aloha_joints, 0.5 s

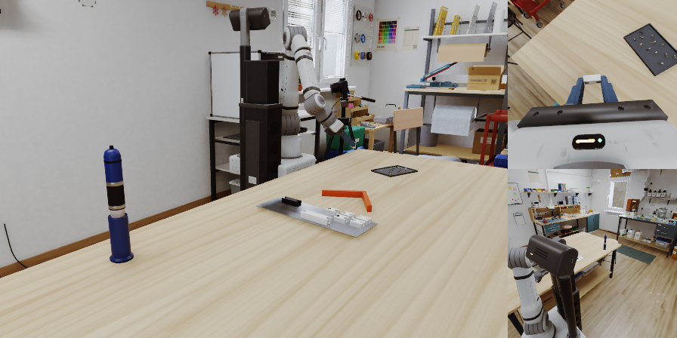R joints 127 6 137 64 51 -129, -30 -383 841, 49 -51 -71, -72 -69 0, 31. Torso joints 306. Base. Camera -1525 -1087 1147, 75 61 -25, 63 -77 0
[2.209, 0.105, 2.385, 1.118, 0.885, -2.257, 0.28, 0.306, 0.000, 0.000, 0.000]

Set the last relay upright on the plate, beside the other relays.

[2.210, 0.105, 2.384, 1.117, 0.886, -2.257, 0.22, 0.306, -0.053, 0.000, 0.000]
